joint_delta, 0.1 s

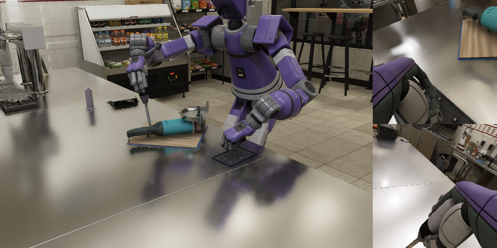R joints 101 28 -52 79 65 -67 19, 669 -63 234, 3 26 -96, 90 41 14, 29, tips 15 23 124, 23 67 126, 6 68 125, -10 43 56. L joints 59 43 -19 78 79 -71 -25, 550 273 21, -16 -27 -95, -84 54 -1, 0, tips 18 -39 106, 19 -51 108, 7 -45 63, -10 -43 56. Torso joints 377. Base. Camera 1572 925 572, -72 -61 -34, -64 77 -2

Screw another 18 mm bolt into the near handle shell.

R450511506615454548651485t503530490i499482495m501490497r500501500 L517508511513515476538501t502488493i502511492m500500500r500500500 T498 B500500500
